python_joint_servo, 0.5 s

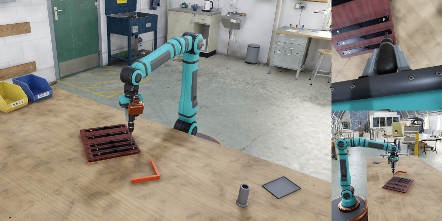R joints 3 -3 105 0 76 -57, 626 -30 178, 1 0 -100, -81 58 0, 32. Base. Camera 1671 808 858, -77 -47 -43, -54 84 5
arm.servo_j([0.052, -0.054, 1.839, 0.004, 1.328, -1.000])
arm.gripper.move(0.032)
base.move(0.000, 0.000, 0.000)

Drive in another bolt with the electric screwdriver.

arm.servo_j([0.052, -0.052, 1.847, 0.005, 1.322, -1.000])
arm.gripper.move(0.000)
